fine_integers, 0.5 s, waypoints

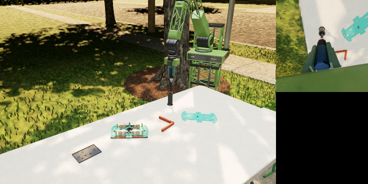R 764 -48 1016, 1 0 -100, 15 99 0, 28. Base. Camera 2352 596 1641, -78 -47 -41, -51 86 -2
76382,-4844,101585,2335,31226,-3,2762,0,0,0

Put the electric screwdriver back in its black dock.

76729,-4876,100520,2334,31224,4,1495,0,0,0
